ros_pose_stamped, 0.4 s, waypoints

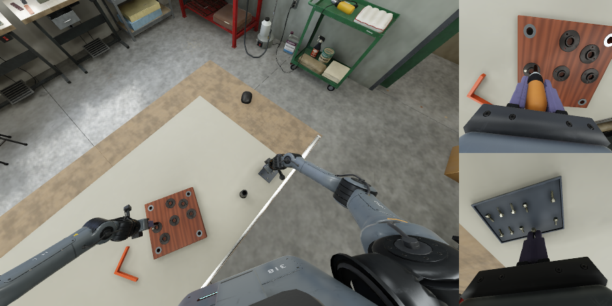R 409 -335 33, 19 9 -98, -42 91 0, 3. L 284 406 156, 0 0 -100, -3 -100 0, 31. Base. Camera 213 -17 1025, 35 -11 -93, -30 -95 0
right_pose: {position: {x: 0.4091, y: -0.3353, z: 0.0331}, orientation: {x: -0.212, y: 0.972, z: 0.023, w: 0.103}}
right_gripper: {position: 0.0025}
left_pose: {position: {x: 0.2844, y: 0.4056, z: 0.1564}, orientation: {x: -1.000, y: 0.017, z: -0.002, w: 0.000}}
left_gripper: {position: 0.0313}
base: {forward: 0.0000, left: 0.0000, turn_left: 0.000}

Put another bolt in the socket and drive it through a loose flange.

right_pose: {position: {x: 0.4089, y: -0.3365, z: 0.0568}, orientation: {x: -0.212, y: 0.971, z: 0.023, w: 0.103}}
right_gripper: {position: 0.0000}
left_pose: {position: {x: 0.2831, y: 0.4049, z: 0.1504}, orientation: {x: -1.000, y: 0.017, z: -0.003, w: 0.002}}
left_gripper: {position: 0.0003}
